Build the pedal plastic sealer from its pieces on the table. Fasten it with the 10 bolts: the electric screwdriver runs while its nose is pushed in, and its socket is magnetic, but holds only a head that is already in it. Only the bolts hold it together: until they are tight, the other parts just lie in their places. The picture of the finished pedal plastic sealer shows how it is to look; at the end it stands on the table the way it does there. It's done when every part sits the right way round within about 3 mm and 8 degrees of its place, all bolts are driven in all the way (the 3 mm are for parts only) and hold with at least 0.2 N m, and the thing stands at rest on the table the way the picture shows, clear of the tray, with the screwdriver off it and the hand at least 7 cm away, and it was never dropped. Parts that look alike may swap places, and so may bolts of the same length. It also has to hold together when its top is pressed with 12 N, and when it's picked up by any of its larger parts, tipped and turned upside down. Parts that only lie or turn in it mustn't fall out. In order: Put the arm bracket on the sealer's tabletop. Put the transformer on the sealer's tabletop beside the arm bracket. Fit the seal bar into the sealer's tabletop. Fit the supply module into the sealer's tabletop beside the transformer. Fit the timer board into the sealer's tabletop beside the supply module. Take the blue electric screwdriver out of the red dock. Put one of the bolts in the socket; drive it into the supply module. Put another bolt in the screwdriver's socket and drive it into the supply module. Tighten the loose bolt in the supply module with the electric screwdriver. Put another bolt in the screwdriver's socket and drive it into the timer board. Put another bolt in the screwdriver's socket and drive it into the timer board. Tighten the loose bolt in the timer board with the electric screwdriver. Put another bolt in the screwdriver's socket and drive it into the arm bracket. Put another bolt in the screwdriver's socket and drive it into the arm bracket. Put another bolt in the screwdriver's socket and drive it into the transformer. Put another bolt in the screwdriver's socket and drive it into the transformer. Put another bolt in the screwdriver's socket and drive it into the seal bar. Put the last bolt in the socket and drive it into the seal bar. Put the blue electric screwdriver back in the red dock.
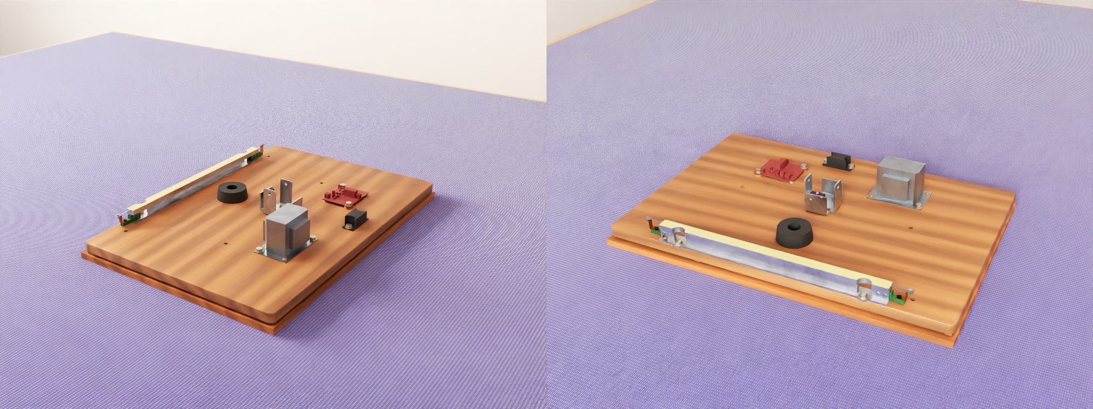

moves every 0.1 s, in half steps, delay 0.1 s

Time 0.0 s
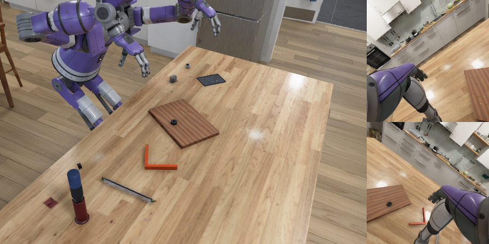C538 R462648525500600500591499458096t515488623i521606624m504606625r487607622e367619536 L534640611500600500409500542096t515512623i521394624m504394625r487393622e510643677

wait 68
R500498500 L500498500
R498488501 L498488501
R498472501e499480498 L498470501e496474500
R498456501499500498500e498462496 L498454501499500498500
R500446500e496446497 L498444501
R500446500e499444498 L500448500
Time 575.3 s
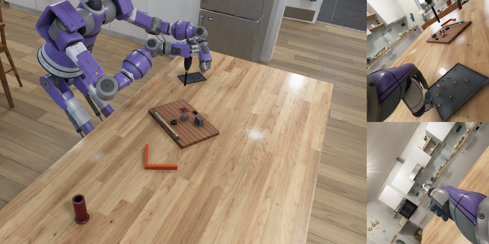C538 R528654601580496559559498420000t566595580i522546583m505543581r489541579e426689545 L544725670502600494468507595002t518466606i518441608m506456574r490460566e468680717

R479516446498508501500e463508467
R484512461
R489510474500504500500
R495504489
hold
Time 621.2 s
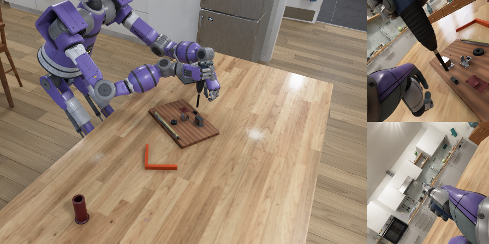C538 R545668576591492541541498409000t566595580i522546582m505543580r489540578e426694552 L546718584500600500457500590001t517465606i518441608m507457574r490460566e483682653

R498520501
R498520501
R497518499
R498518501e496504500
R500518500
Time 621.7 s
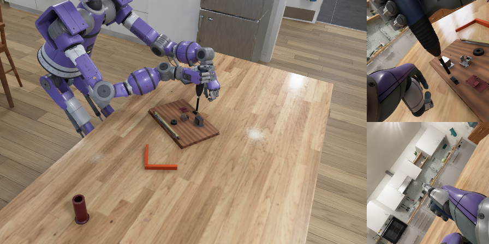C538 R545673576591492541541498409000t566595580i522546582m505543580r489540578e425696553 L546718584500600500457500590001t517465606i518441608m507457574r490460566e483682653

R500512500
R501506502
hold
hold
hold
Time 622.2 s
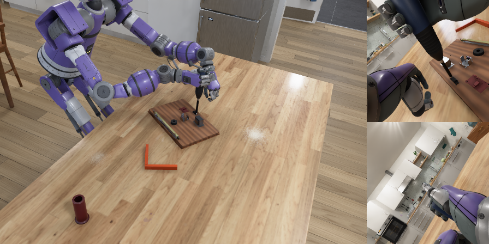C538 R545675576591492541541498409000t566595580i522546582m505543580r489540578e424696554 L547718584500600500457500590001t517465606i518441608m507457574r490460566e483682653

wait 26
R500500500
R501500502
R501502502
R501504502
hold
R500504500
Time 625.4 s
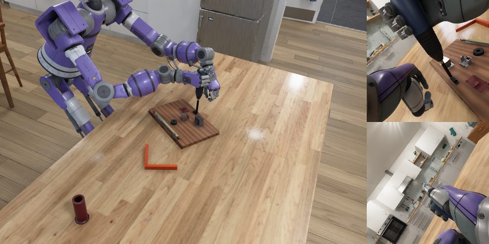C538 R546676576591492541541498409000t566595580i522546582m505543580r489540578e424697554 L547718584500600500457500590001t517465606i518441608m507457574r490460566e483682653

hold
R500502500
R500500500
hold
R500500500
R500500500
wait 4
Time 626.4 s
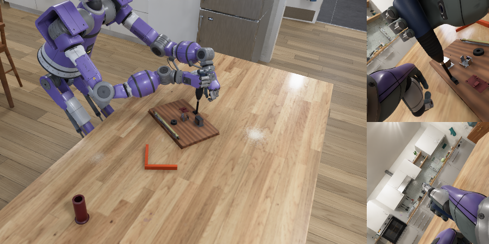C538 R546677576591492541541498409000t566595580i522546582m505543580r489540578e424697555 L546718584500600500457500590001t517465606i518441608m507457574r490460566e483682653

hold
hold
hold
hold
hold
hold
hold
hold
R499500503
R501502502
hold
hold
R500502500
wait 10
R499500498
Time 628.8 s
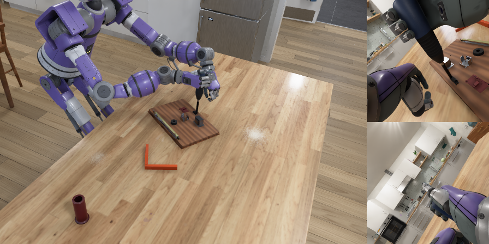C538 R546677576591493541541498409000t566595580i522546582m505543580r489540578e424697555 L546718584500600500457500590001t517465606i518441608m507457574r490460566e483682653

R496498497
hold
hold
hold
hold
hold
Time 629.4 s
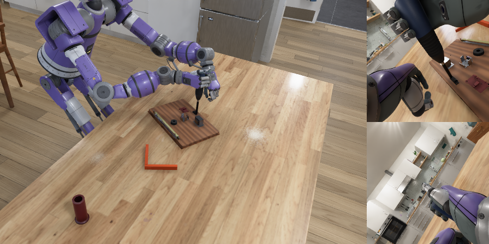C538 R545677576591492541541498409000t566595580i522546582m505543580r489540578e424697555 L547718584500600500457500590001t517465606i518441608m507457574r490460566e483682653

hold
hold
R499498498
hold
R500500500
hold
R499500503
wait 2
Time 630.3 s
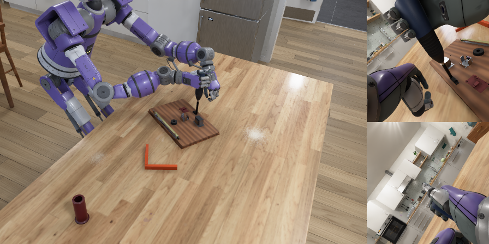C538 R545677576591492541541498409000t566595580i522546582m505543580r489540578e424697555 L546718584500600500457500590001t517465606i518441608m507457574r490460566e483682653

Ri500500495
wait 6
R499500498
R499498498
hold
hold
hold
hold
R503498501
R503500501
R503500501
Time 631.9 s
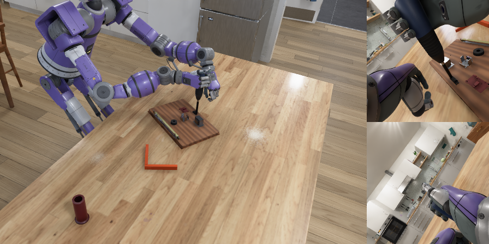C538 R545677576591492541541498409000t566595580i522546582m505543580r489540578e424697555 L546718584500600500457500590001t517465606i518441608m507457574r490460566e483682653

hold
hold
R498500501
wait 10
R502498499
hold
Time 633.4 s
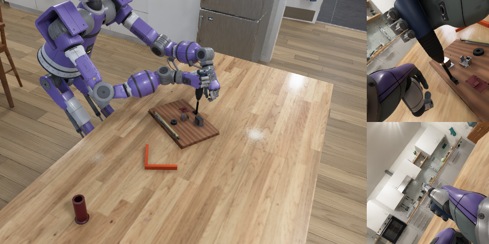C538 R545677576591492541541498409000t566595580i522546582m505543580r489540578e424697555 L546718584500600500457500590001t517465606i518441608m507457574r490460566e483682653

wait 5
R498498501
Re499498494
R498500501
R500500500
hold
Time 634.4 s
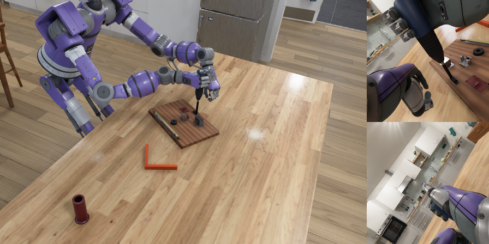C538 R545677576591492541541498409000t566595580i522546582m505543580r489540578e424697555 L546718584500600500457500590001t517465606i518441608m507457574r490460566e483682653

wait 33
R499498498
hold
hold
hold
hold
R503500501
hold
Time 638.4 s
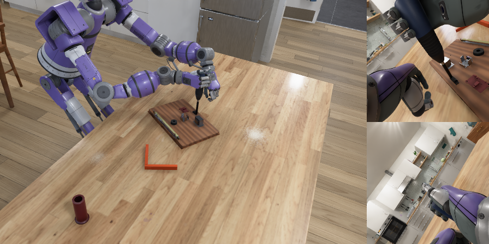C538 R545677576591492541541498409000t566595580i522546582m505543580r489540578e424697555 L546718584500600500457500590001t517465606i518441608m507457574r490460566e483682653

hold
hold
Rr500499497
R498500501
hold
hold
Rr500500496
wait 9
R500498500
hold
hold
hold
R499500503
hold
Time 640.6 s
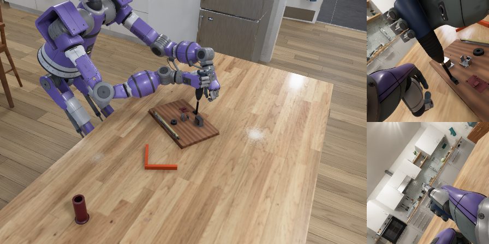C538 R545677576591492541541498409000t566595580i522546582m505542580r489540578e424697555 L546718584500600500457500590001t517465606i518441608m507457574r490460566e483682653

R498500501
hold
R500500500
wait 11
R499500498
R498500496
R499498498
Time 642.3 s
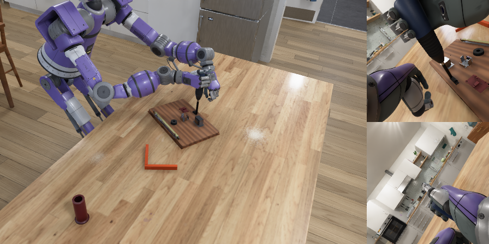C538 R545677576591492541541498409000t566595580i522546582m505542580r489540578e424697555 L546718584500600500457500590001t517465606i518441608m507457574r490460566e483682653

hold
hold
R499500498
hold
hold
R499500498
hold
R500500500
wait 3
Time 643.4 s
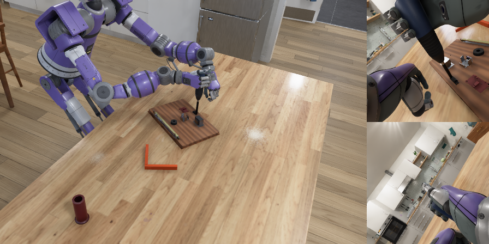C538 R545677576591492541541498409000t566595580i522546582m505542580r489540578e424698555 L546718584500600500457500590001t517465606i518441608m507457574r490460566e483682653

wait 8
R502500499
R503498501
hold
hold
hold
hold
hold
R502500499
Re502494495
hold
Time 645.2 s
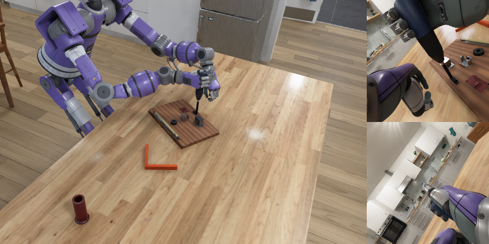C538 R546677576591492541541498409000t566595580i522546582m505542580r489540578e424697555 L546718584500600500457500590001t517465606i518441608m507457574r490460566e483682653

R500500500
R499500503
hold
hold
hold
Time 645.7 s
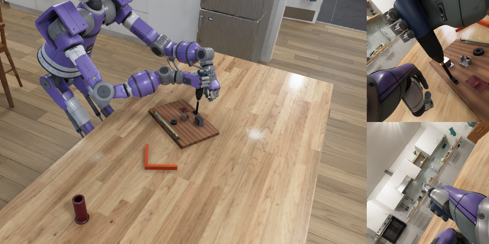C538 R546677576591493541541498409000t566595580i522546582m505542580r489540578e424697555 L546718584500600500457500590001t517465606i518441608m507457574r490460566e483682653

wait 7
R498500501
R496500502
hold
hold
Ri500500495
R500498500
hold
R498500501
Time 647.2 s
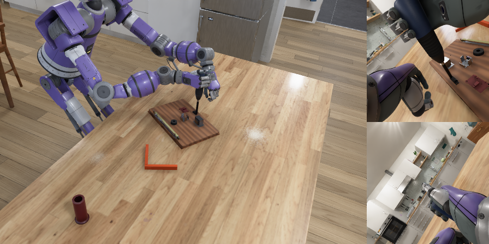C538 R545677576591492541541498409000t566595580i521545582m505542580r489540578e424697555 L546718584500600500457500590001t517465606i518441608m507457574r490460566e483682653

hold
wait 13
R502500499
R503500496
hold
R500498496
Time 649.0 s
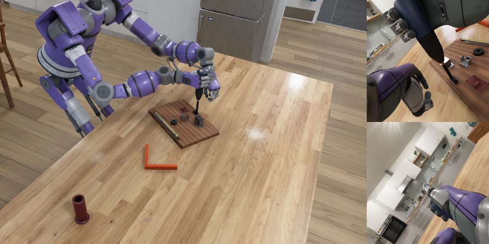C538 R546677576591492541541498409000t566595580i521545582m505542580r489540578e424697555 L546718584500600500457500590001t517465606i518441608m507457574r490460566e483682653

hold
hold
R498500501
hold
hold
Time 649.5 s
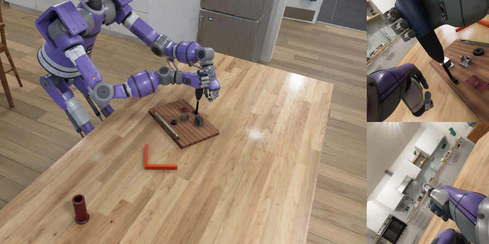C538 R545677576591492541541498409000t566595580i521546582m505542580r489540578e424697555 L546718584500600500457500590001t517465606i518441608m507457574r490460566e483682653

hold
hold
hold
R500502500
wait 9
R500500500
R499498503
hold
R499496503
hold
hold
R500498500
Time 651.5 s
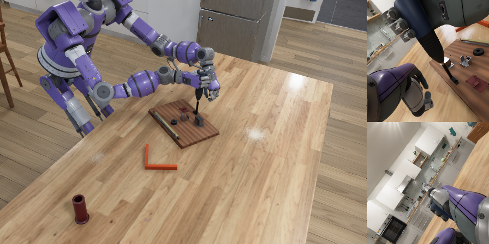C538 R545677576591492541541498409000t566595580i521545582m505542580r489540578e424697555 L547718584500600500457500590001t517465606i518441608m507457574r490460566e483682653

R502498499
hold
R502500499
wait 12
R498500501
R497500499
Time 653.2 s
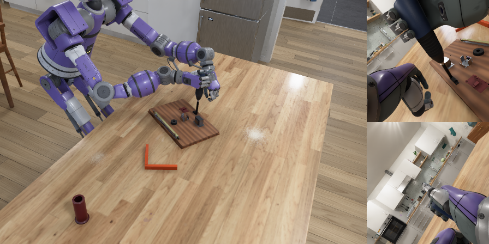C538 R546677576591492541541498409000t566595580i521545582m505542580r489540578e424697555 L546718584500600500457500590001t517465606i518441608m507457574r490460566e483682653

R496498497
hold
hold
hold
R498498501
hold
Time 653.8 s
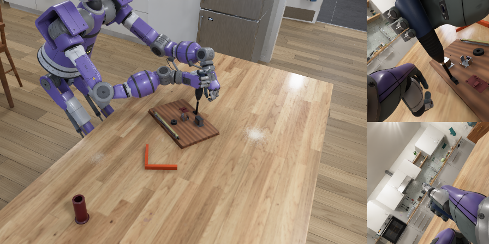C538 R545677576591492541541498409000t566595580i521545582m505542580r489540578e424697555 L547718584500600500457500590001t517465606i518441608m507457574r490460566e483682653

R499500503
hold
hold
hold
R501500497
hold
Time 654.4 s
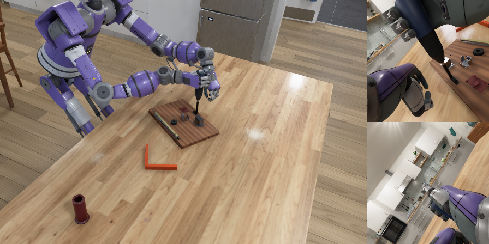C538 R545677576591492541541497409000t566595580i521545582m505542580r489540578e424697555 L546718584500600500457500590001t517465606i518441608m507457574r490460566e483682653

hold
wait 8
R502500499
R504500498
hold
R500498500
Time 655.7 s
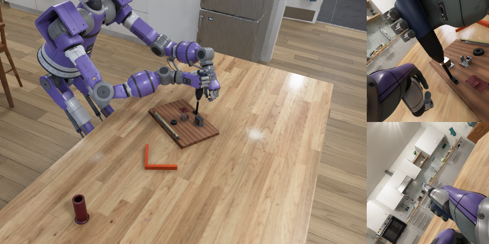C538 R546677576591492541541498409000t566595580i521545582m505542580r489540578e424697555 L546718584500600500457500590001t517465606i518441608m507457574r490460566e483682653

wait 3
R499500498
Re500498491
hold
R501500502
hold
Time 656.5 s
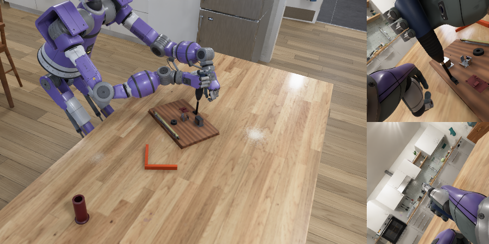C538 R545677575591492541541498409000t566595580i521545582m505542580r489540578e424697554 L546718584500600500457500590001t517465606i518441608m507457574r490460566e483682653

hold
hold
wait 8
R498500501
R497498504
R497498504
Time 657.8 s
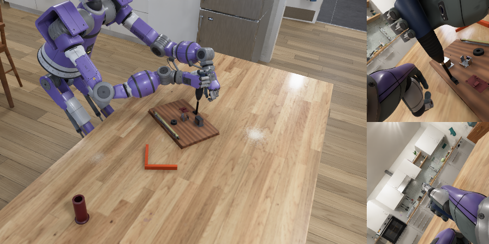C538 R545677576591492541541498409000t566595580i521545582m505542580r489540578e424697554 L546718584500600500457500590001t517465606i518441608m507457574r490460566e483682653

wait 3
R500500500
R503500501
hold
hold
Rm500500495
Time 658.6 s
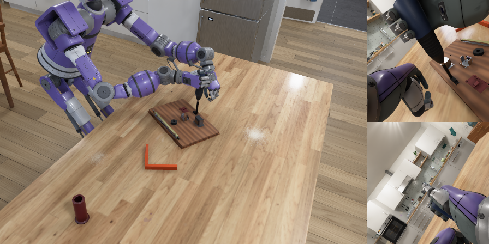C538 R546677576591493541541498409000t566595580i521545582m505542580r489540578e424697555 L546718584500600500457500590001t517465606i518441608m507457574r490460566e483682653

R499500498
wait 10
R500498500
R500496500
R500494500
R499492498
R499490498
R499492498
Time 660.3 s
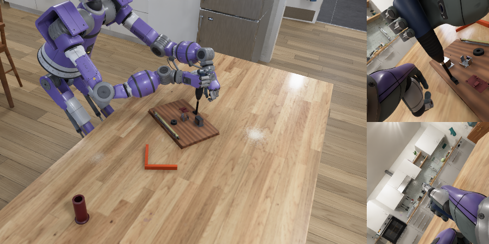C538 R545676576591492541541498409000t566595580i521545582m505542580r489539578e424697554 L546718584500600500457500590001t517465606i518441608m507457574r490460566e483682653

R500494500
R500496500
hold
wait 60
R501502502
hold
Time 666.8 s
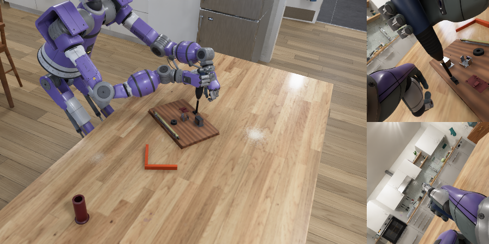C538 R545675576591492541541498409000t566595580i521545582m505542580r489539578e424697554 L546718584500600500457500590001t517465606i518441608m507457574r490460566e483682653

R500504500
R500504500
hold
hold
R498500501
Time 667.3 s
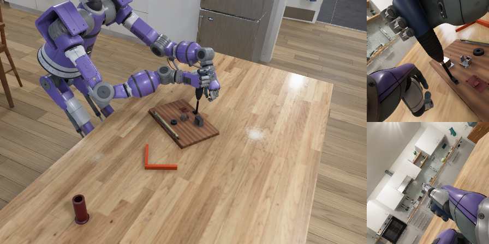C538 R546676576591492541541498409000t566595580i521545582m505542580r489539578e424697555 L547718584500600500457500590001t517465606i518441608m507457574r490460566e483682653

hold
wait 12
R500500500
R499502498
hold
R499502498
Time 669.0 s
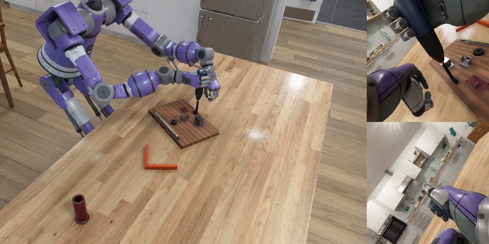C538 R545677576591492541541498409000t566595580i521545582m505542580r489539578e424698555 L546718584500600500457500590001t517465606i518441608m507457574r490460566e483682653

R500502500
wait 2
R502502499
Re500496496
R500502500
hold
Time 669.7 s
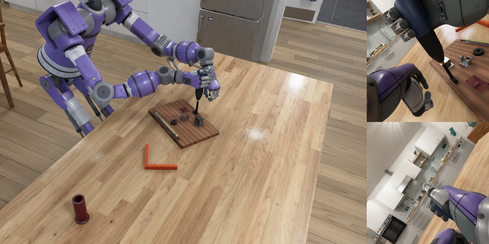C538 R545677576591493541541498409000t566595580i521545582m505542580r489539578e424697554 L546718584500600500457500590001t517465606i518441608m507457574r490460566e483682653

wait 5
R500500500
R501498502
hold
R501498502
hold
hold
hold
R502500499
hold
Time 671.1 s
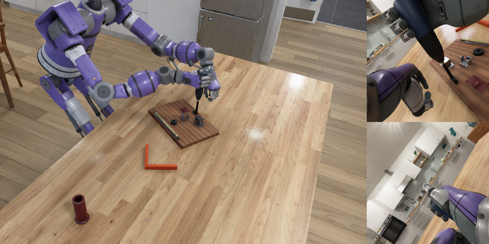C538 R546677576591493541541498409000t566595580i521545582m505542580r489539578e424697554 L546718584500600500457500590001t517465606i518441608m507457574r490460566e483682653

R499500498
Rr500500497
R498500501
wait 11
R500498500
hold
hold
hold
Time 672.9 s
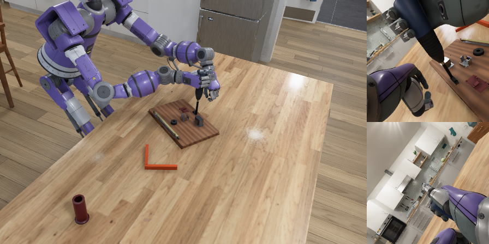C538 R545677576591493541541498409000t566595580i521545582m505542580r489539578e424697554 L546718584500600500457500590001t517465606i518441608m507457574r490460566e483682653

hold
hold
hold
R503500501
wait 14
R500500500
hold
R502502499
R502504499
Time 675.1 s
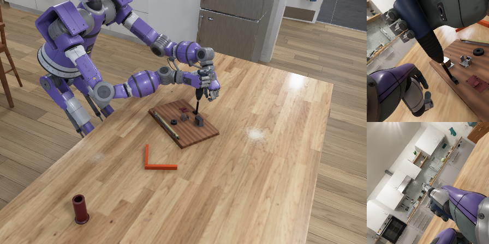C538 R546677576591492541541498409000t566595580i521545582m505542580r489539578e424697555 L546718584500600500457500590001t517465606i518441608m507457574r490460566e483682653

hold
R500506500
hold
R500504500502500499500
hold
R500504500
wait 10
R500506500
hold
hold
R499506498
hold
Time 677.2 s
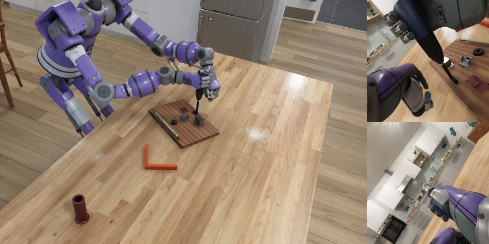C538 R546678576591493541541498409000t566595580i521545582m505542580r489539578e424697555 L546718584500600500457500590001t517465606i518441608m507457574r490460566e483682653

hold
hold
hold
hold
hold
